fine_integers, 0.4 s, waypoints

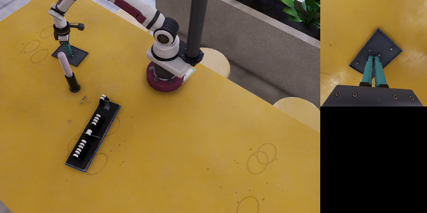R 176 -442 776, 3 -3 -100, 71 70 0, 6. Camera 673 495 1875, -41 -32 -85, -62 79 0
17642,-44186,77566,11937,28576,-256,601

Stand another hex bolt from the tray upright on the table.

17499,-44839,78493,14719,27268,-327,548
